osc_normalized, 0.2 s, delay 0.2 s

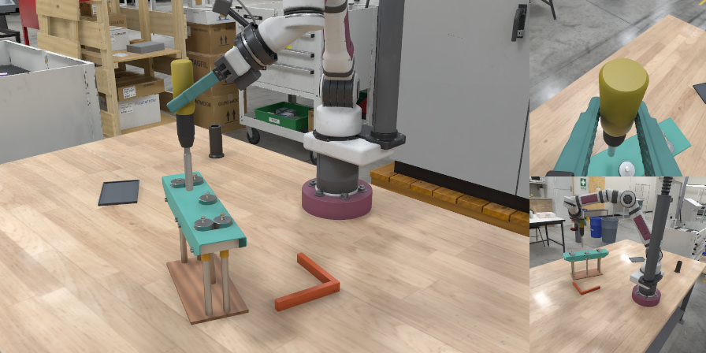R 490 83 365, 49 -66 -57, -80 -60 2, 35. Camera 1021 874 600, -62 -69 -36, -74 67 -2

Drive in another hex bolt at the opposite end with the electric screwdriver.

[0.055, 0.127, -0.024, 0.000, 0.000, 0.000, 0.38]
